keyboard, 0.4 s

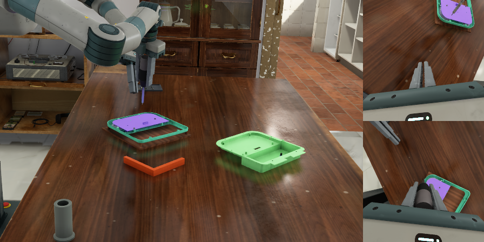R -115 489 1820, -6 96 27, 83 20 -53, 35. L -173 605 2077, 14 84 -52, -62 -34 -71, 7. Base. Camera 654, 1 33 94, 100 -4 0

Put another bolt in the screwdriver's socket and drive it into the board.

R> d53 f2 s56 k11 l2 x10 L> d26 r2 w85 i9 q35 j16 z2
